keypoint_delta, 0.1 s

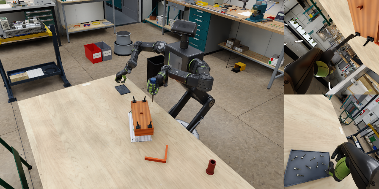R -179 1057 1739, -3 100 0, -100 -3 4, 2, tips 17 35 106, 18 60 108, 6 43 74, -10 40 66, -21 39 59. L 89 772 1150, 6 12 -99, 98 -18 4, 0, tips 15 -44 124, 17 -53 123, 6 -42 79, -10 -38 77, -22 -37 74. Base. Camera 1103, 1 56 83, 100 -2 0

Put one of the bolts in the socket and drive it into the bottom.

R500501500496500501505500500t500500500i500500500m500500500r500500499l500500500 L500499500500501500500501500t501489496i502512494m500499495r500498489l501498485 B500500500
